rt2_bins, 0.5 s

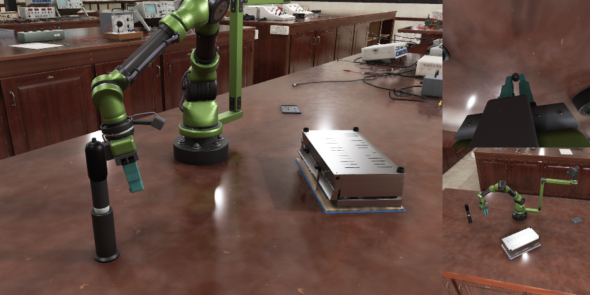R 109 -353 67, 12 16 -98, -80 59 0, 16. Camera 789 -906 479, -58 74 -35, 79 62 0

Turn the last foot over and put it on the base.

0 200 186 142 165 101 143 220
